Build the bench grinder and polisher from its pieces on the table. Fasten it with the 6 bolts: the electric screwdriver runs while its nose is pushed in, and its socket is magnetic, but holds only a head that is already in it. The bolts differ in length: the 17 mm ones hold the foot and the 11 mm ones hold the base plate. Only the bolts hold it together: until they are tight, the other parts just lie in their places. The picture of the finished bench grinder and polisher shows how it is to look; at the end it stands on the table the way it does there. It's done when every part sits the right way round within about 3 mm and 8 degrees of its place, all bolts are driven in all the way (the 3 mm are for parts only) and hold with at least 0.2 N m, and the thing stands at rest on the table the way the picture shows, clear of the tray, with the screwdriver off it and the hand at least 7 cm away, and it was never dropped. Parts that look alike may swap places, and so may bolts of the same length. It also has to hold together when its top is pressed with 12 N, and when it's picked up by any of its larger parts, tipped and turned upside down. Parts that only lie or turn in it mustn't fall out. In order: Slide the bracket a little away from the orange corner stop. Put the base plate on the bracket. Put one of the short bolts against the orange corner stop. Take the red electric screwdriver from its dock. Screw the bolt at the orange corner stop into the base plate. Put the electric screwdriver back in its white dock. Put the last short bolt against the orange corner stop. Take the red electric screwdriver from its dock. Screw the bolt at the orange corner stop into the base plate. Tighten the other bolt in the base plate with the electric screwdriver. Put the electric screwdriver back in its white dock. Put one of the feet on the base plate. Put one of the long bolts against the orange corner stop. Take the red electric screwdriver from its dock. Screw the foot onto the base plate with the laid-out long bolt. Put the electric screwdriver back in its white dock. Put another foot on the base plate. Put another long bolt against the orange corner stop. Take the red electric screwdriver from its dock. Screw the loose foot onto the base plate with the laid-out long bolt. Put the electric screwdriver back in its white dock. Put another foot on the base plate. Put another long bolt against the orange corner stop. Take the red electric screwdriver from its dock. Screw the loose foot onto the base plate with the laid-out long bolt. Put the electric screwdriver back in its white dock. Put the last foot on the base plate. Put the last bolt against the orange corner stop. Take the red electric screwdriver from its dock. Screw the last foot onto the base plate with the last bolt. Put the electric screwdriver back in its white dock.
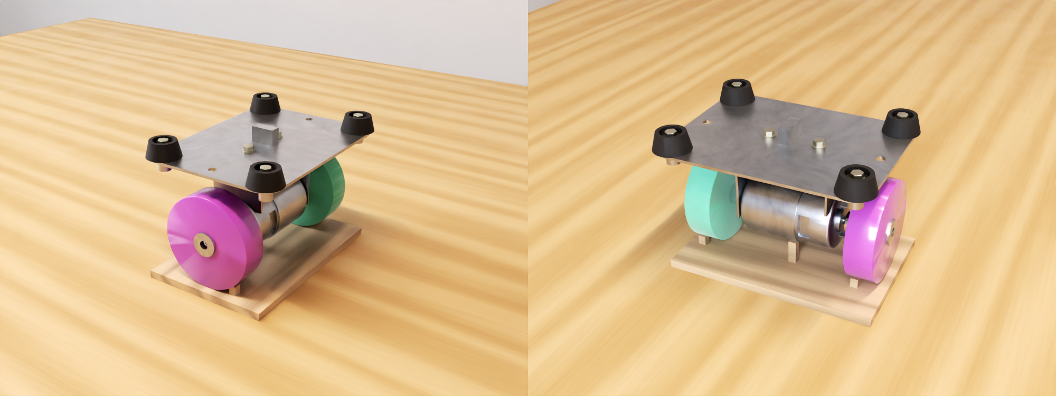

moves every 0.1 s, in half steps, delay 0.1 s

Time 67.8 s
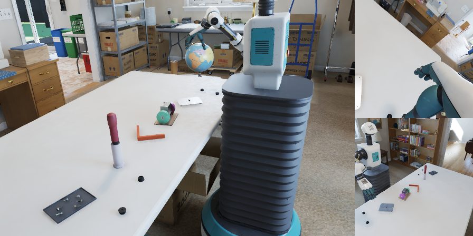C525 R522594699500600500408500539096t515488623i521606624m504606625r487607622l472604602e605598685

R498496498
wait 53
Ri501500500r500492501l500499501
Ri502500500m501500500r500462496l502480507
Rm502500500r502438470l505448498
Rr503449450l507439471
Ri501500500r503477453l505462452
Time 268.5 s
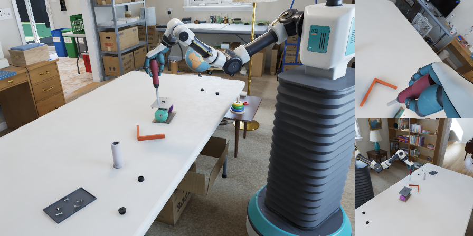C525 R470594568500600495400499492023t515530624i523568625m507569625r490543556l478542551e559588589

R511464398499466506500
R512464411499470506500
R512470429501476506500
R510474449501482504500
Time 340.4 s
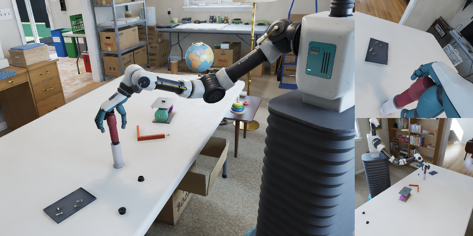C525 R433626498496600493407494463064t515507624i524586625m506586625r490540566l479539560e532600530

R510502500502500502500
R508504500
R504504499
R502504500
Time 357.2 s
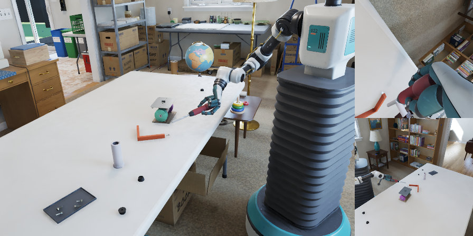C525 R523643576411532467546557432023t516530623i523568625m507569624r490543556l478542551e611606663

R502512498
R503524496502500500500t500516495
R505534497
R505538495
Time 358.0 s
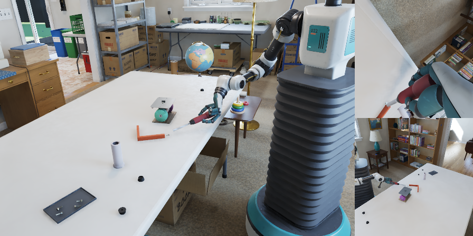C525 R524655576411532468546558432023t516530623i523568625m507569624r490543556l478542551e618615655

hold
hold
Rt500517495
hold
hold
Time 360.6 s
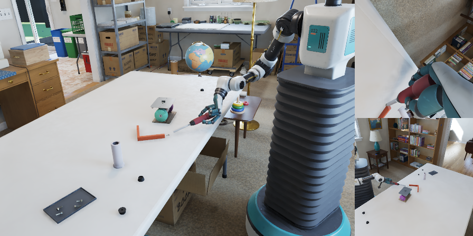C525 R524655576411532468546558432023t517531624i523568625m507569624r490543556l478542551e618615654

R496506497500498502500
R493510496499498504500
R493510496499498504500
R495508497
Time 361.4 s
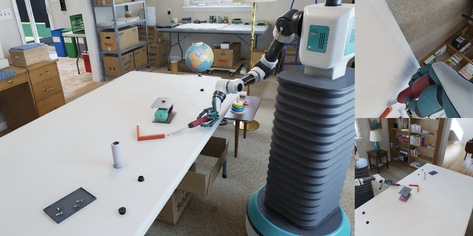C525 R522659576411530466545559433023t517531623i523568625m507569624r490543556l478542551e618617652

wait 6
Rt499516494
hold
Ri499494499
hold
hold
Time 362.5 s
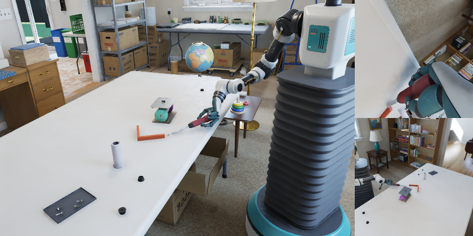C525 R522659576411530467545559433023t517531623i523568625m507569624r490543556l478542551e618617652

hold
hold
hold
Rt498516495
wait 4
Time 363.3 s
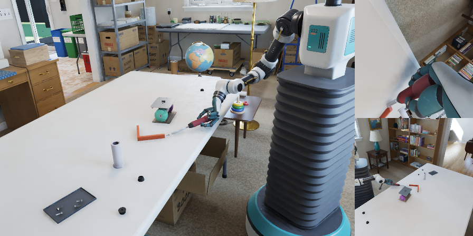C525 R522659576411530467545559433023t517531623i523568625m507569624r490543556l478542551e618617652

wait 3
R499496496
R495494493500498498500
R491494492
R489494494
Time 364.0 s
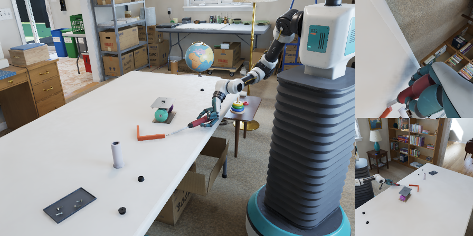C525 R522659575411531466546558433023t517531623i523568625m507569624r490543556l478542551e617617651

R491496496
R491496496
R491496496
R489496496
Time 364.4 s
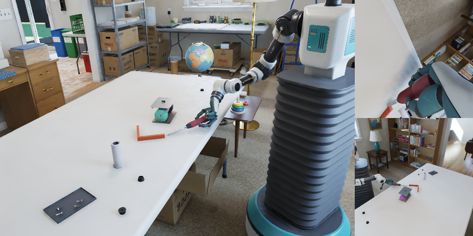C525 R519659574411531466546558433023t517531623i523568625m507569624r490543556l478542551e615617650

R491496496
R491496496
R490496498500498500500
R490496498
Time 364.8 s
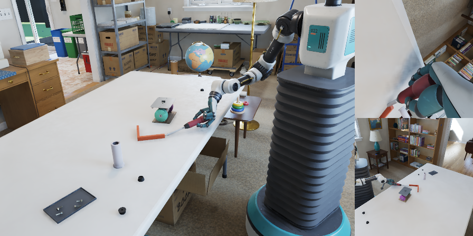C525 R517659574411531466546558433023t516531623i523568625m507569624r490543556l478542551e613618649

R490496498500498500500
R488496498500498500500
R488494498500498500500t499516494
R490494498500498500500
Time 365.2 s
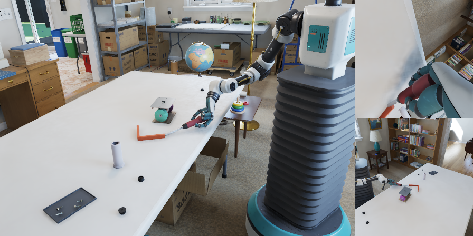C525 R514659574412531464547558434023t516531623i523568625m507569624r490543556l478542551e610617649

R490496498500498500500
R490496498500498500500
R490496498500498500500
R490496498500498500500
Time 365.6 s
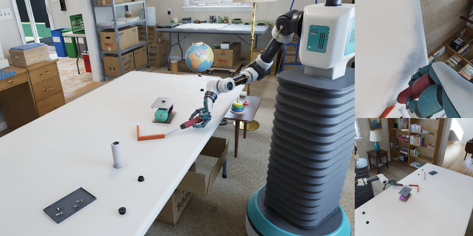C525 R512659574413531463548558435023t517531623i523568625m507569624r490543556l478542551e608617648

R490496498500498500500
R490496498
R490496498500498500500
R490494498
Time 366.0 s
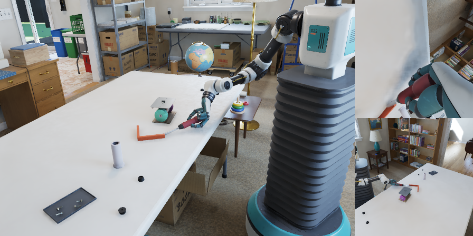C525 R509659573413531462549558435023t517531623i523568625m507569624r490543556l478542551e606617647

R490494498
R490496498
R490496498
R490496498500498500500
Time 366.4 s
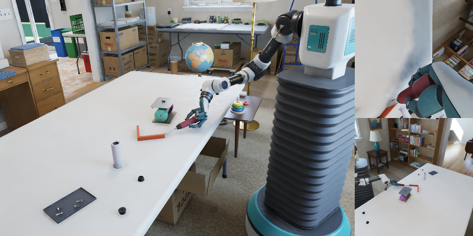C525 R507659573413531461550558435023t517531623i523568625m507569624r490543556l478542551e604616646

R490496500t500516495
R490496500
R490496498
R490496498t499516495
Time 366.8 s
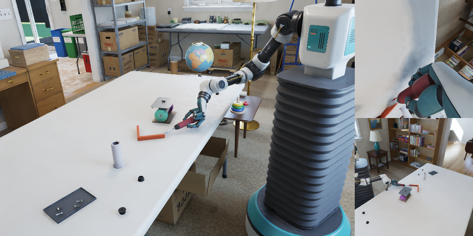C525 R504659573414531461550558436023t517531623i523568625m507569624r490543556l478542551e602616645

R490496498500498502500
R490496498
R490494498
R492494498
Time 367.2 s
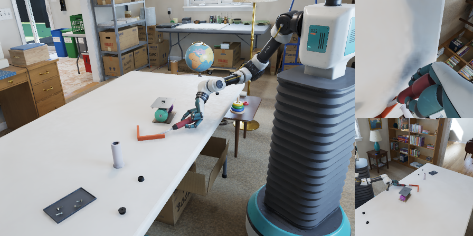C525 R501659573414531460550558436023t517531623i523568625m507569624r490543556l478542551e600616644

R492494498
R490496498
R490496498500498500500
R490494498
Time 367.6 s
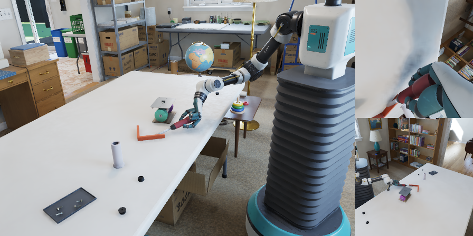C525 R499659573414531460551558436023t517531623i523568625m507569624r490543556l478542551e598616642

R490494500
R490496500
R492496498
R492494498500498500500
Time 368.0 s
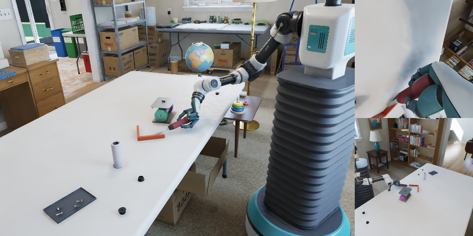C525 R496659573414531459551558437023t517531623i523568625m507569624r490543556l478542551e596616641

R492494498
R490494498
R490496498
R490496498
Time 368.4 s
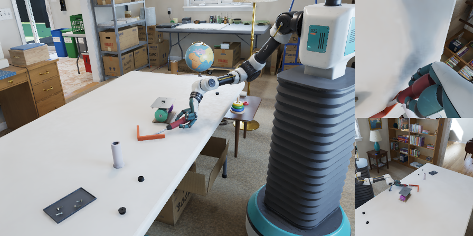C525 R494659573415531458552558437023t517531623i523568625m507569624r490543556l478542551e594616640

R490496498500498500500
R490494498
R492496498
R492494498
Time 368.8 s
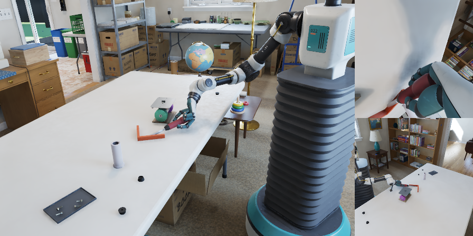C525 R492659572415531457552558438023t517531623i523568625m507569624r490543556l478542551e592615638

R490496498
R490494498
R493494496
R491494496
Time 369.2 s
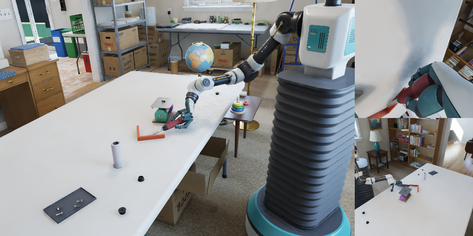C525 R489659572415531457553558438023t517531623i523568625m507569624r490543556l478542551e590615636

R490496498
R490494498
R492494498
R493494496
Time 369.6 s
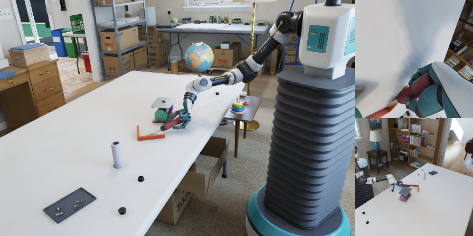C525 R487659572415531457552558438023t517531623i523568625m507569624r490543556l478542551e588615634

R496496497
R496496499
R496494499
R502494498m499487495
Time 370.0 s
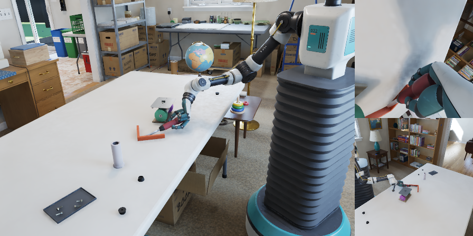C525 R485659572415531457553558438023t517531623i523568625m507569624r490543556l478542551e587615633

hold
hold
hold
Rt498516495
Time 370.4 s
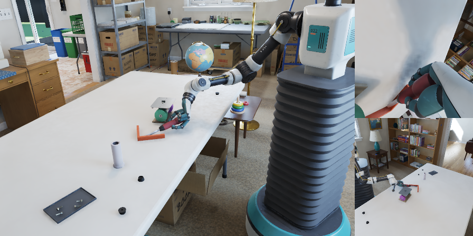C525 R486659571415531457552558438023t517531623i523568625m506569624r490543556l478542551e588615633

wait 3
R504494501500498500500
R503492505500494500500
R501492506500492502500
R499492506500492502500
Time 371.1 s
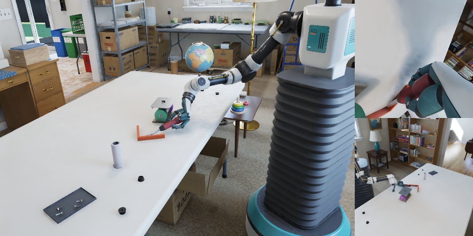C525 R486659572416531455554558439023t517531623i523568625m506569624r490543556l478542551e587614634

R499494504
R500496502
R500496498
R500496498
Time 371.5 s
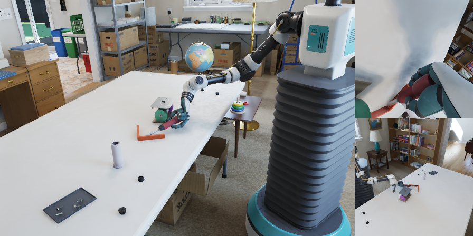C525 R485659572417531453556558440023t517531623i523568625m506569624r490543556l478542551e586613634

R501496496
R501496494
R502496490
R502496490
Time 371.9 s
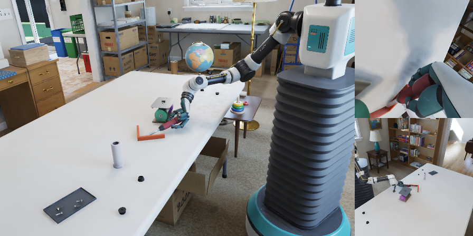C525 R485659572417531453556558440023t517531623i523568625m506569624r490543556l478542551e586613633

R500496492
R497496493
R495494495
hold
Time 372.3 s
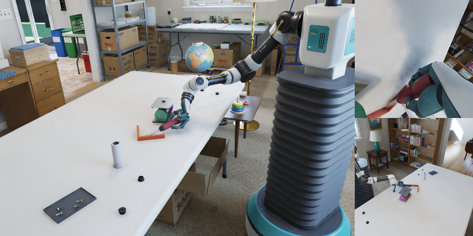C525 R485659571417531453555558440023t517531623i523568625m506569624r490543556l478542551e586614632

R495494497
R493496496
hold
R493496494
Rt498515495
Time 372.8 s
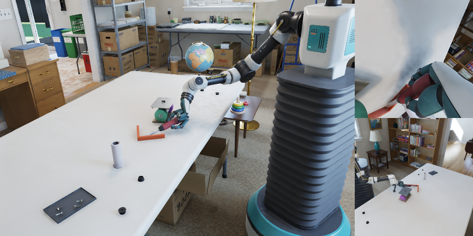C525 R484659571417531453555558440023t516531623i523568625m506569624r490543556l478542551e585614632

R495496495t499516495
R495496495
R493496494
R493496494
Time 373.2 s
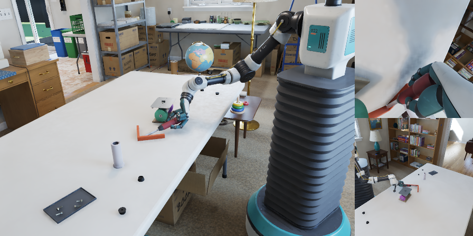C525 R484659571417531453555558440023t516531623i523568625m506569624r490543556l478542551e585613631

R493496494
R491498494
R491498494
R491496494
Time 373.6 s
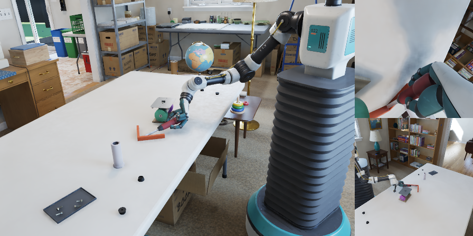C525 R484659571417531453555558440023t516531623i523568625m506569624r490543556l478542551e584613631

R491496494
R500498498
R501498496
hold
hold
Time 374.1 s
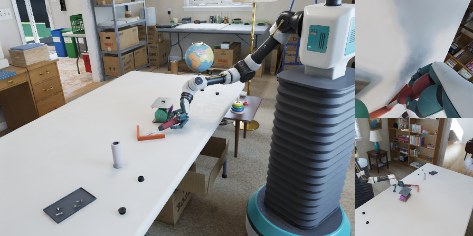C525 R484659571417530453555558440023t516531623i523568625m506569624r490543556l478542551e585614632

hold
hold
hold
R497496495
R499494496
